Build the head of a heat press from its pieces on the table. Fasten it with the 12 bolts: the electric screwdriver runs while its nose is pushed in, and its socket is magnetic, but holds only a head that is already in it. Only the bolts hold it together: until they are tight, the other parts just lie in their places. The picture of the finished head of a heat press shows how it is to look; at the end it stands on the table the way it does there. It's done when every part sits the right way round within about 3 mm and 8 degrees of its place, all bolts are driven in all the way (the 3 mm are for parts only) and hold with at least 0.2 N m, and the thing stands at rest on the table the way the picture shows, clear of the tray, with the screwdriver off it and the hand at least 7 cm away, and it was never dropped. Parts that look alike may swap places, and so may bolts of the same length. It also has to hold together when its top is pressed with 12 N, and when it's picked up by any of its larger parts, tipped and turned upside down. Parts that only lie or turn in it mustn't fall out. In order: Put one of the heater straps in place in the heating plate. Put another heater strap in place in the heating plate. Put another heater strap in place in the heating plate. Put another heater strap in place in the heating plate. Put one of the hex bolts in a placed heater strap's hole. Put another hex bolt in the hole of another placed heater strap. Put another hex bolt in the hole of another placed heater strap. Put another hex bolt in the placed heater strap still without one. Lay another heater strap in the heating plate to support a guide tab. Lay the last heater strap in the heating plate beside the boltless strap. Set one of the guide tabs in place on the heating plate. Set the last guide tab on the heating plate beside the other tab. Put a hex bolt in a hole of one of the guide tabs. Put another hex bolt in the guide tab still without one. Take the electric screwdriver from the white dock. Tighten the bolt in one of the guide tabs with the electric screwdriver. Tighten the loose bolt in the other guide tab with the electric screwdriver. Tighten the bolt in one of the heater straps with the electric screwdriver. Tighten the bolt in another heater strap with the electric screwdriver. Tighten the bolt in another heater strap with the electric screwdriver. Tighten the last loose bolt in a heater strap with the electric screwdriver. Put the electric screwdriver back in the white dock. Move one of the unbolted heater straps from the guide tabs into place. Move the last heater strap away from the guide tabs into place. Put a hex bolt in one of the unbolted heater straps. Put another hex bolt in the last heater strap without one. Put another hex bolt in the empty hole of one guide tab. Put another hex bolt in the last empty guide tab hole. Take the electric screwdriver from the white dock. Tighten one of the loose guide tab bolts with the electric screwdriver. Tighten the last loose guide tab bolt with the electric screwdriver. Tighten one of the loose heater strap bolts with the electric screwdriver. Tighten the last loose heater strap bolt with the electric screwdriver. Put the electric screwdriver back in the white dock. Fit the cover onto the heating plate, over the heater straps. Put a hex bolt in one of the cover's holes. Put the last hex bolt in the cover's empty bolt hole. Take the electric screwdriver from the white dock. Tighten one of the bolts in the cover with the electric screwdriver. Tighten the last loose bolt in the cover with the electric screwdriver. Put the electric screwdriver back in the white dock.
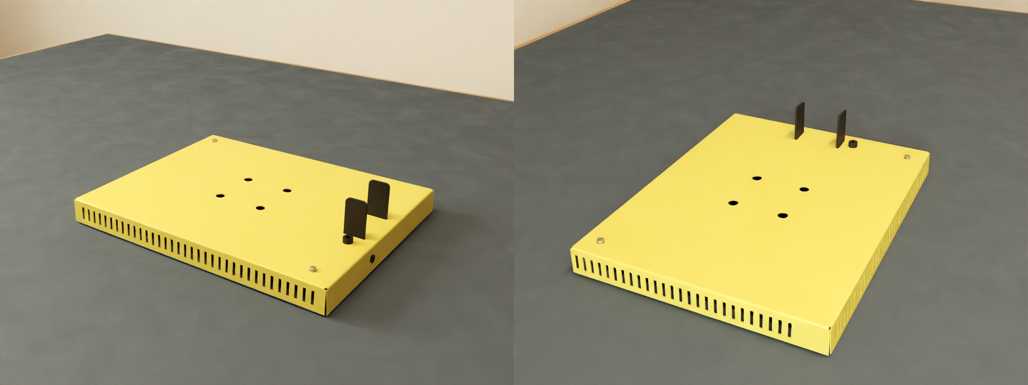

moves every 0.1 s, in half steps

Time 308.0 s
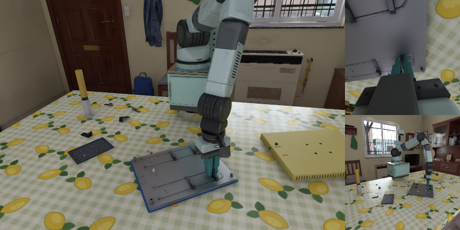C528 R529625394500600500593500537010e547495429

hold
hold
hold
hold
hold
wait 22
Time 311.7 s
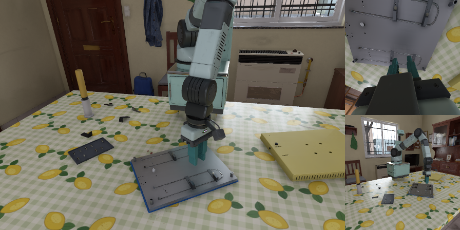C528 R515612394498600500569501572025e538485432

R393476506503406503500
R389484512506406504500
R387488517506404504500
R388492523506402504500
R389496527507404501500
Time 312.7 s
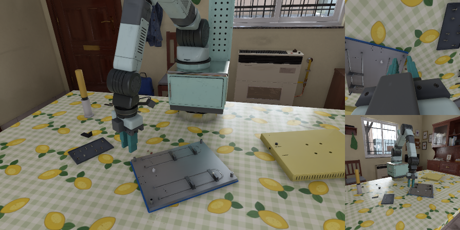C528 R460609409492600505420491559025e490481441

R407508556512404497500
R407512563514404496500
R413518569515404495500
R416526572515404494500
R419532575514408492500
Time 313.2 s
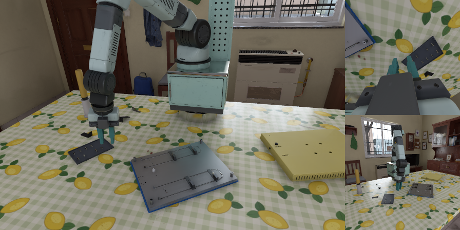C528 R440612424491599509401492485025e469484453

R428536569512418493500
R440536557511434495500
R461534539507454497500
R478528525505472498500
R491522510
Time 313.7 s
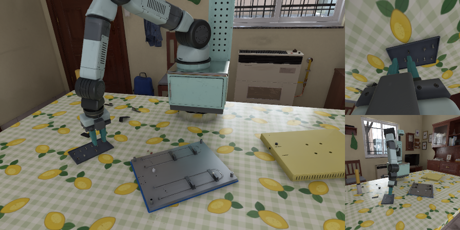C528 R427621437490599512422500438025e456492462

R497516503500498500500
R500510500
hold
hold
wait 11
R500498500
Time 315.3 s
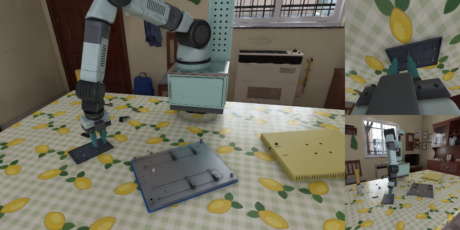C528 R426623437490599512422500437025e455493461

R500494500
R500490500
R501484502
R507478506497500499500
R516470511496500495500
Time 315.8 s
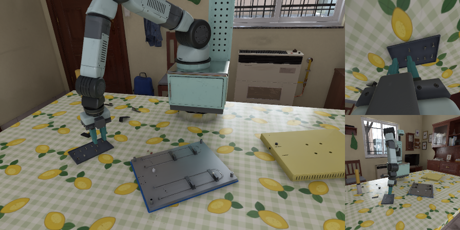C528 R427619438491599511422500437025e456490463

R529464522492500492500
R539456529489500490500
R546456530487500490500
R544460526489500490500
R532474519492500492500
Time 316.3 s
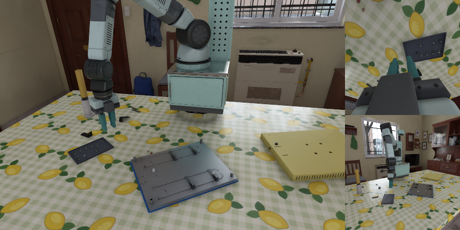C528 R437609444499600502422500437025e458479475

R520484511493500494500
R509494505497500497500
hold
hold
hold
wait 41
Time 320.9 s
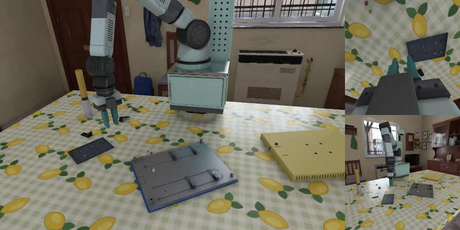C528 R439608445500600500422500437025e458477478

R494504501502500499500
R486510502506500499500
R469522505512500501500e480530489
R454534509516498502500
R444542512520498500500
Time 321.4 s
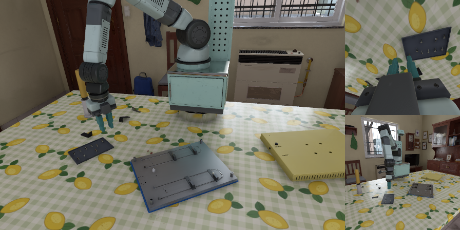C528 R432613447500600509423506437025e454482477

R444544512520500500500
R456538509516500502500
R472532506512500501500
R486524502
R496520500
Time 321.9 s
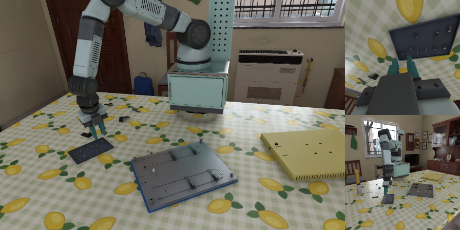C528 R423622448500598519422512438025e449494472

R500512500
R502508499
R500504500
hold
hold
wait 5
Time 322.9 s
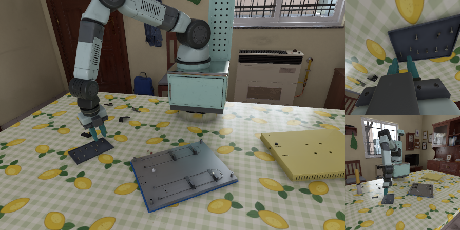C528 R423623448500598519422512438025e449495471

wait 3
R500502500500498500488
R501504502500494500500
R500508504500492500500
R500512504500490500500
R500514504502490499500
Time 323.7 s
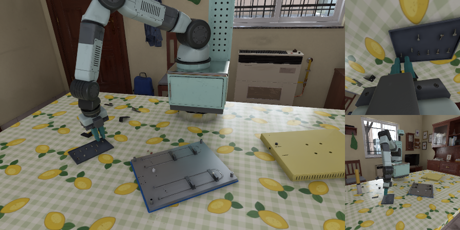C528 R423625449499598519426512433013e448496471

R500512504
R497510503500498500500
R499508503
R501508502
R502506499
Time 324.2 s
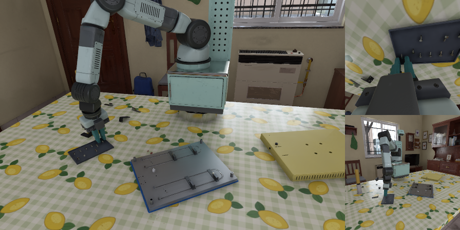C528 R423627450498598519428512432013e448498470

hold
R501504497500500500486
hold
hold
R500504500
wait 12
R500502500
R500498500
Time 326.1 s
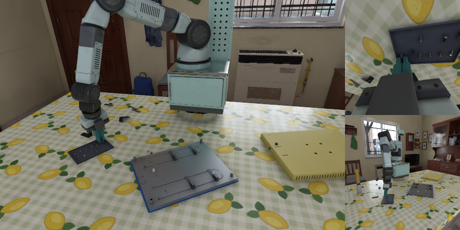C528 R423627450499598519428512432006e448498470

R502492499
R504482494498504501500
R504474485494514501500
R507466466485530500500
R513458446478548499500
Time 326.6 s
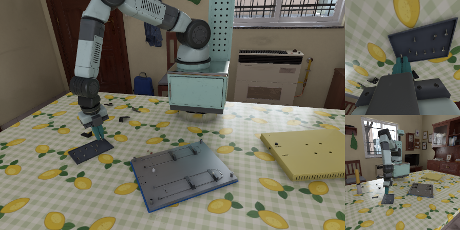C528 R424621445500599513418507443006e449494472

R521454425472562495500
R527454412469574490500
R531458403469582483500
R536464403470584476500
R540472403475582467500
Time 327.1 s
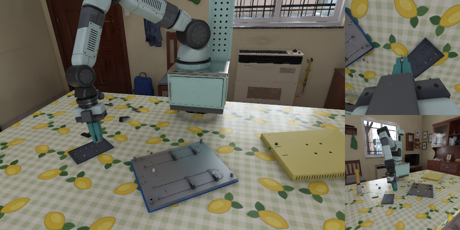C528 R431611424510599486401510497006e450489476

R544478406478580460500
R550482406483578453500
R554484410488576448500
R561486412494572442500
R568486415500568435500
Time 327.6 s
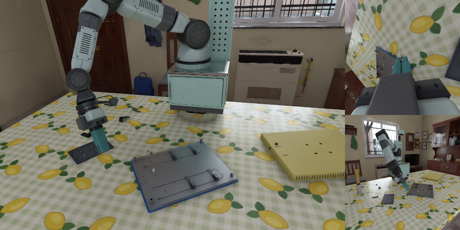C528 R444606401531586460433549555006e446496476

R571488418506564430500
R574492419511560425500
R573496424516554423500
R578500424523550418500
R581506427531544416500
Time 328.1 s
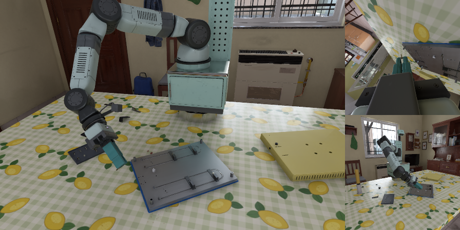C528 R465604379559560446516557580006e444511469

R580514434535538417500
R582522438540532417500
R571528447537524427500
R557530462530516445500
R540530476521510462500
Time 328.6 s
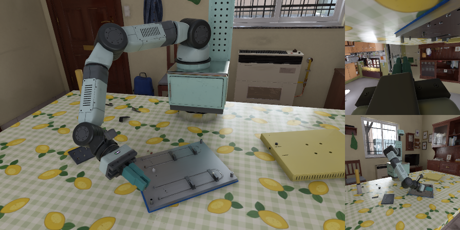C528 R482610365577533445556507582006e448532455

R522526486513504479500
R508522494505502491500
R502514499
R501512502
hold
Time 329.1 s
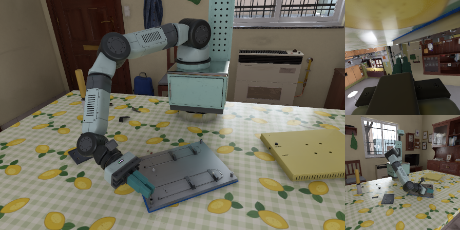C528 R484615364578530445558500582006e450539452

hold
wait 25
R500502500
R500506500
R501510502
R503512501
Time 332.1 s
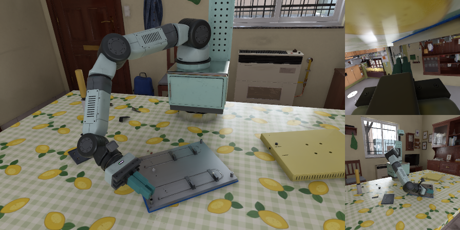C528 R484616364578530445558500582006e450540452

R503514501
R503512501
R501508502
R500506500
hold
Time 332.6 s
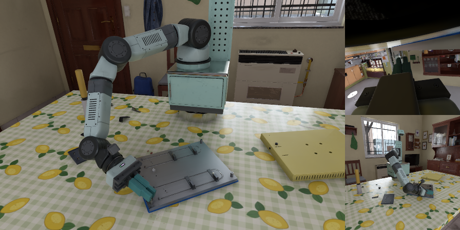C528 R485618364578530445558500582006e451542452

R500502500
hold
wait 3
R499500498500500500514
R499500498500500500507
R500500500
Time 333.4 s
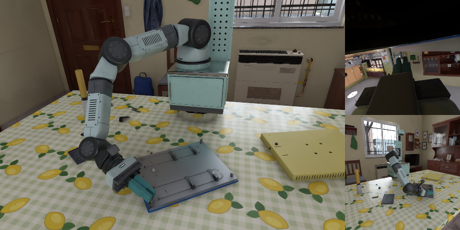C528 R485619364578530445558500582006e451542452

hold
hold
hold
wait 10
R500498500
R500494500
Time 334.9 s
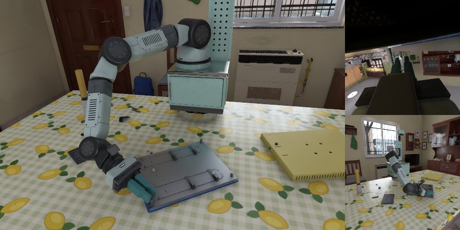C528 R485618364578530445558500582013e451542452

R500490500
R500488500503500501500
R500488500509502505500
R501490502518504512504
R501494502533506520500
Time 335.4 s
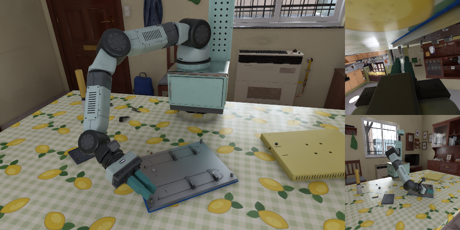C528 R485616364575539447559496580015e451535451

R502500504546510530500
R500504504556516538497
R498508505558520542500
R495506504558522547500
R492506506556526547500
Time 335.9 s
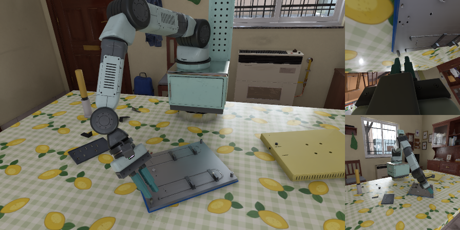C528 R484617366551579465573483566014e470509437

R492500506553528551500
R492498506549528551500
R493498505543526547500
R493500505534524542500
R497504503525516531500
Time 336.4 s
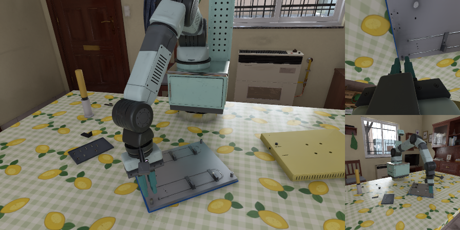C528 R482617367506600496592496540014e506503423

R499504503515510520500
R499508503
R500508500
hold
R502504499
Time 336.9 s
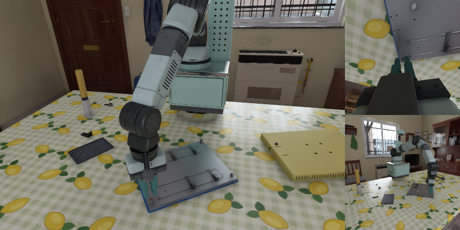C528 R482619367501600500593499537014e513507421

hold
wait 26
R500502500
R499504503
R499508503500500500497
R500510500500500500507
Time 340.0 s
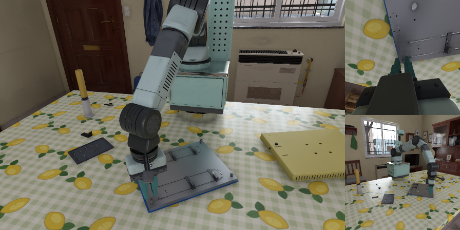C528 R482620368501600500593499537014e513507421

R500512500
R500508500
R500506500
R502504499
R500504500
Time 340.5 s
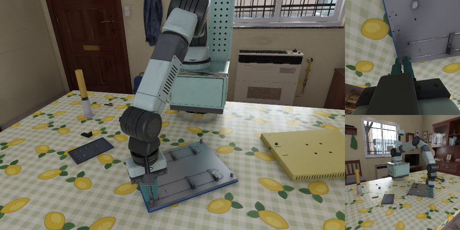C528 R482622368501600500593499537011e513509420

R500502500
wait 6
R500500500500500500497
R500500500500500500508
hold
hold
R500500500500500500497
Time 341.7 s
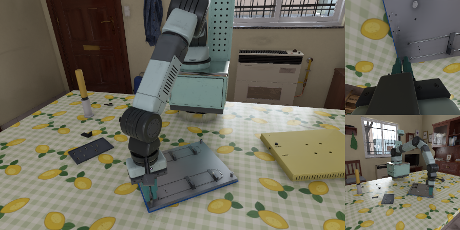C528 R482622368501600500593499537009e513509420

hold
hold
hold
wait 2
R500502500500500500496
R500504500
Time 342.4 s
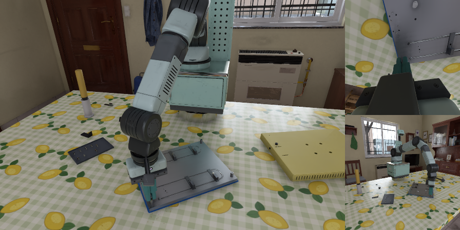C528 R482622368501600500593499537005e513509420

hold
R500506500500500500508
hold
R501506502
hold
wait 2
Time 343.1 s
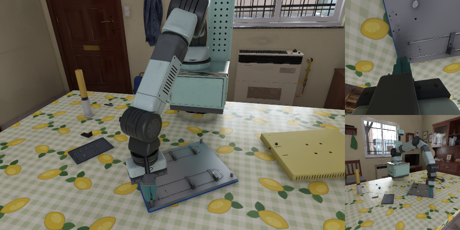C528 R482622367501600500593500537005e513509420

hold
hold
hold
hold
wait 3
R501504502500500500490
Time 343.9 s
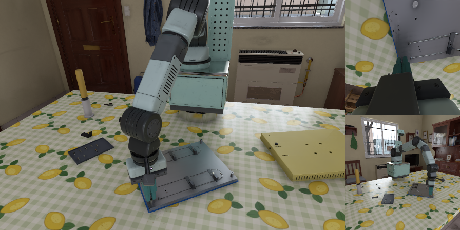C528 R482622367501600500593500537005e513509420

R501500502
R501494502
R500486500
R504480500
R512480508
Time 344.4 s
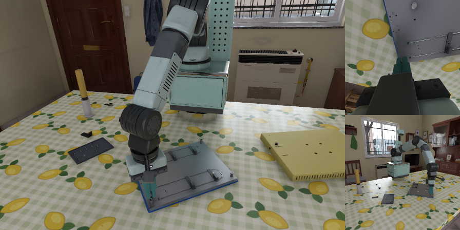C528 R483620368501600500593500537004e513507421

R529484520
R548490535
R569496548
R585500559
R582504558
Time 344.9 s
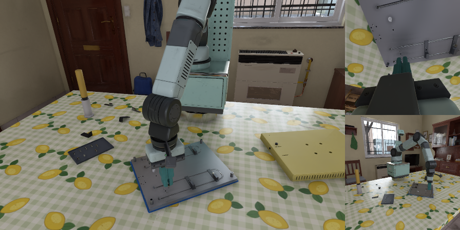C528 R497617377500600499593500537004e522497424

R578506553e538468516
R560508541
R542510530
R524512515502500499500
R510514507
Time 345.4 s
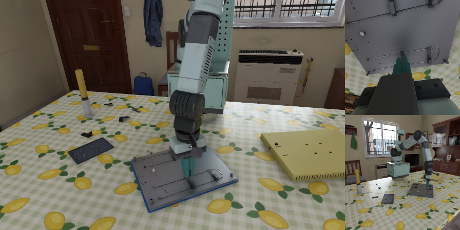C528 R510620387500600500593500537004e529492426

R501512502
hold
R499502498
hold
hold
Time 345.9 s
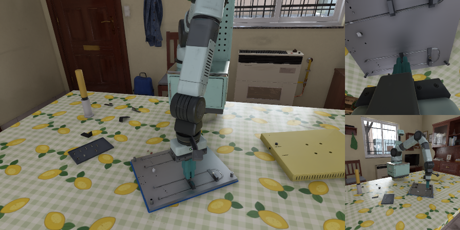C528 R511621387501600500593499537004e529493426

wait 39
R500502500
R500506500
R497508499
R497510499
R500508500
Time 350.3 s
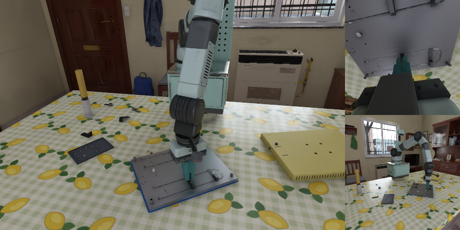C528 R510623387501600500593499537004e528494425

R501506502
R500504500
hold
R499500498
hold
R500500500
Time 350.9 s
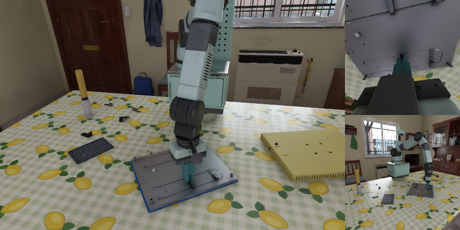C528 R510624387501600500593499537004e528495425

hold
hold
hold
hold
hold
R500502500
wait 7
R500502500
